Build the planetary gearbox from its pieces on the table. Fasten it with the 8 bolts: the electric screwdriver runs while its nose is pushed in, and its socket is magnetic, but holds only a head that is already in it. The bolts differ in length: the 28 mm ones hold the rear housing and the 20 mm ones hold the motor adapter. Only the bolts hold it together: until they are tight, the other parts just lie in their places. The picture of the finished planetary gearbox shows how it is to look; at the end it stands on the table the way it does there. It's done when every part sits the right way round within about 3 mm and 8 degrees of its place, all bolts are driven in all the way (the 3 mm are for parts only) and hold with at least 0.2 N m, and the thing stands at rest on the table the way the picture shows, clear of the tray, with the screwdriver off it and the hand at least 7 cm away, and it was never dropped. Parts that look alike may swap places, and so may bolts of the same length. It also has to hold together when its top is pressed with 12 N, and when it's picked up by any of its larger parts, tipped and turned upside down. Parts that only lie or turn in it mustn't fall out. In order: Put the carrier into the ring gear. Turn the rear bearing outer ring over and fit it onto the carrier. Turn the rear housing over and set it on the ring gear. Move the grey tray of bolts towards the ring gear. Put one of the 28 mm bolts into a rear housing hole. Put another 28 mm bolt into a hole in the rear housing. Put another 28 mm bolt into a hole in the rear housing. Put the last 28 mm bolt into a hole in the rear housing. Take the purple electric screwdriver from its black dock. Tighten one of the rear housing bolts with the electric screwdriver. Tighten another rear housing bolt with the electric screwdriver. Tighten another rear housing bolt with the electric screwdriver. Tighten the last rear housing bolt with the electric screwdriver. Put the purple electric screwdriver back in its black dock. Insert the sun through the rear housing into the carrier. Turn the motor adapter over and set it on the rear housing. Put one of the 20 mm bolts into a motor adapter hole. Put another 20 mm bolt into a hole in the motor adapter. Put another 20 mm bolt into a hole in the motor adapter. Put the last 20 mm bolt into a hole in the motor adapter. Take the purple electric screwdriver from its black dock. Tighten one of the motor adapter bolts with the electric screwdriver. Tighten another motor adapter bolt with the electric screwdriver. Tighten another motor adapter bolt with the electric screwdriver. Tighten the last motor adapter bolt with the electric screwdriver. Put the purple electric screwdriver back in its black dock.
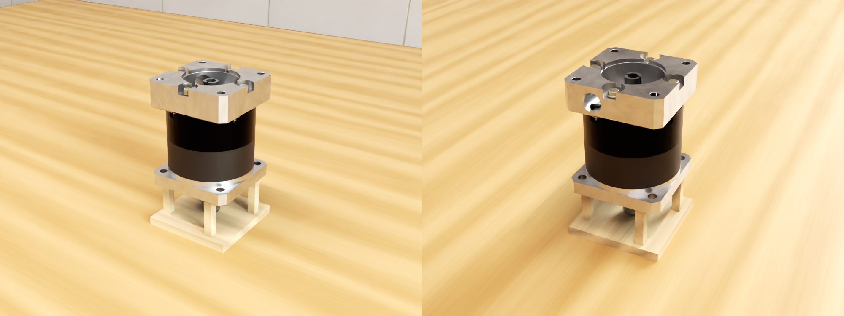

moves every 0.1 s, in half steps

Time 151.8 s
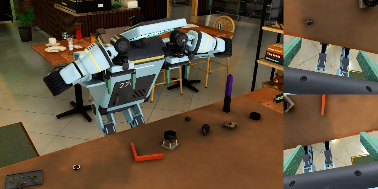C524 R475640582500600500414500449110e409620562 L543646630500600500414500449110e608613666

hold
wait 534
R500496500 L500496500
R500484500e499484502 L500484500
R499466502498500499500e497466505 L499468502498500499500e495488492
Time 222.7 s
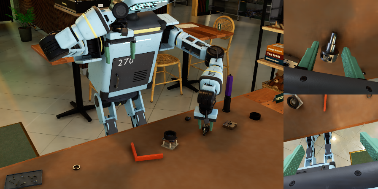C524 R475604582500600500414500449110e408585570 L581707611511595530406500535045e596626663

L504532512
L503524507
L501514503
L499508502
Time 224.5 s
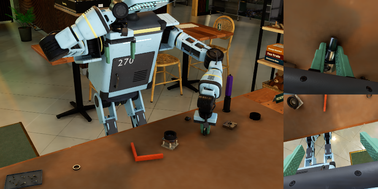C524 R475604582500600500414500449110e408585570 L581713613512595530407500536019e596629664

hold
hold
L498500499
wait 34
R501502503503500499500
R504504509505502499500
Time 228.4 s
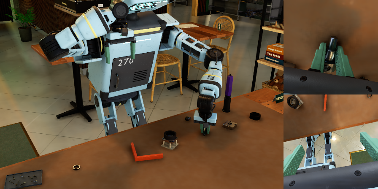C524 R475604583500600501414500449110e408585570 L581713613512595530407500536019e596629664

R507504516509504496500
R510504522515506495500e495502501
R512506526520508494500
R513506532525508494500
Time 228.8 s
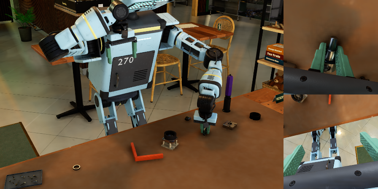C524 R477604587504599511412508453110e407585570 L581713613512595529407500536019e595628664

R515508540529510494500e497512498
R518500546533514492500
R520496552539518493500
R522490556543520496500e494512499
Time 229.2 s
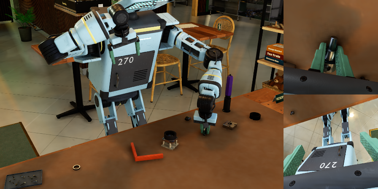C524 R481605597511593534409523466110e406589569 L581713613512595530407500536019e595629664

R526482558549522497500
R525472560555524498500e491514499
R526462558558528500500
R529452553562530505500
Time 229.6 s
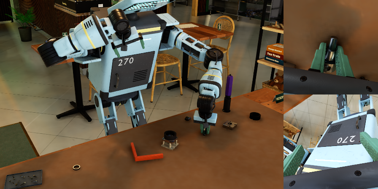C524 R486600609521574564405532494110e405591569 L581713613512595530407500536019e596629664

R531442545569532509500e491518499
R533432534573532514500
R536422522577534519500e490520501
R539416505582534522500
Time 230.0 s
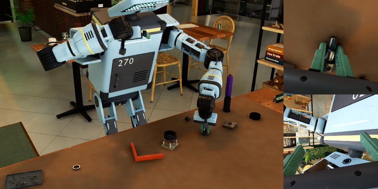C524 R493585617534535587406514531110e403596569 L581713613512595530407500536019e596629664

R543416484587534527500e486520503
R545420462590532534500
R547424442593530536500
R548436421597528541500e486524503
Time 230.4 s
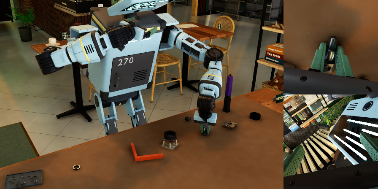C524 R503568610553487584419465546110e401600569 L581713613512595530407500536019e596629664

R548452403600526543500
R548470387602524544500
R547494377606520546500e485522505
R544518370607516547500
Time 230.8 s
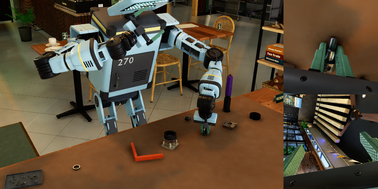C524 R513561587575456549445417511110e398605570 L581713613512595530407500536019e595629664

R538546369608514545500
R532570372608514545500e485522505
R525590379607512544500
R516606390606514541500
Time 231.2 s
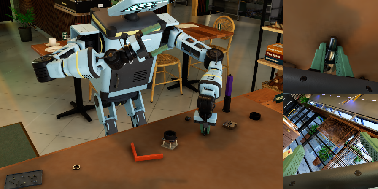C524 R520575559593463506472421445110e395609571 L581713613512595530407500536019e596629664

R505618404604514540500
R496630422600512540500
R485630440594512538500e486512508
R478628459589512538500
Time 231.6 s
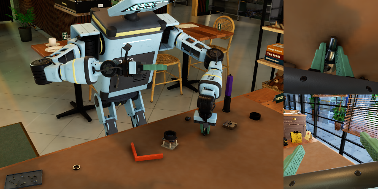C524 R520601542598497481481474405110e392612573 L581713613512595530407500536019e596629664

R472626481586510536500
R468618499582508534500e489516507
R465610516579506532500
R462596528576504530500
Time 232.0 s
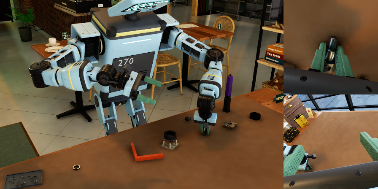C524 R513627541593534485475529408110e389616575 L581713613512595530407500536019e596629664

R461582537569502528500
R463570545565500528500
R463558550560498525500e494514506
R463544550555498522500
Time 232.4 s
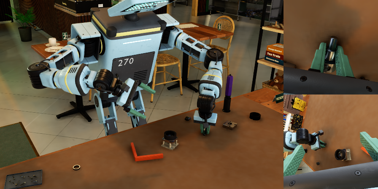C524 R505643551584554507465564432110e387618576 L581713613512595530407500536019e596629664

R464536548549496520500
R467526546545496518500
R471518543539496517500
R475512537534496514500
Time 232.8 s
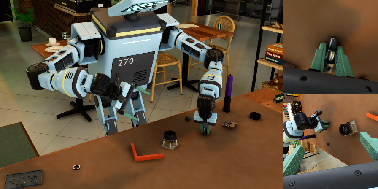C524 R498649561576559528456578456110e385619577 L581713613512595530407500536019e596629664

R478508531529496511500
R482506526523496509500
R486502519516496508500
R490502513511498505500
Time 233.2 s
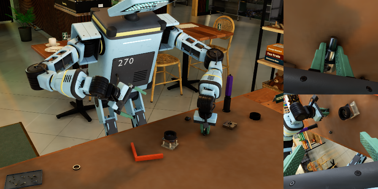C524 R494650566571558540451582469110e385620578 L581713613512595530407500536019e596629664

R496500507
hold
hold
R500500500
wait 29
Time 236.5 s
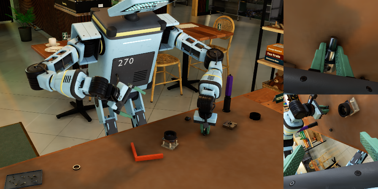C524 R493650567570557542451582470110e385620578 L581713613512595530407500536019e596629664

R500500500502500501460 L500498500
R503498502500500500460 L500492500
R507496504497500501460 L498484499
R513492510493500500460 L494470499500496500500
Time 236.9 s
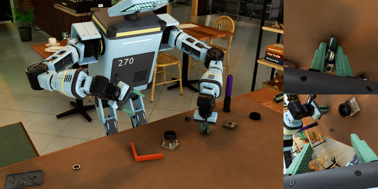C524 R494649568570558541450581470069e385619577 L581711613512595530407500536019e596628664

R518488513491500499470 L489458498499490502500
R523486516491502499500 L484448492499480502500
R526484516490502501500 L475442487500470504500e502474497
R527482517488502500500 L467446482500458507500
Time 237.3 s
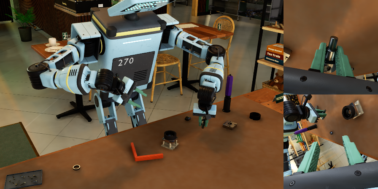C524 R499646571571561536450579464046e387618576 L576700611504595530402498519019e598624664

R527480517487502502500 L461450476500450507500
R527482517487502502500 L458456477502446508500
R528478515488500500500 L456450476504446509500
R527480517488500500500 L456450476506446509500e496486488
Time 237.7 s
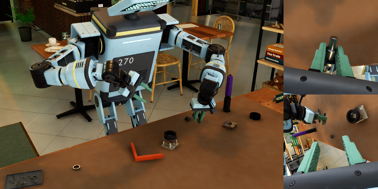C524 R505642575570565530449575457046e391616574 L567690606486594530403492478019e597622663

R528482519487502502500 L456450476508446510500
R527480521487502502500 L458450477510446511500
R529478522488502500500 L459450479513448510500
R530480520488500500500 L458450477515448509500
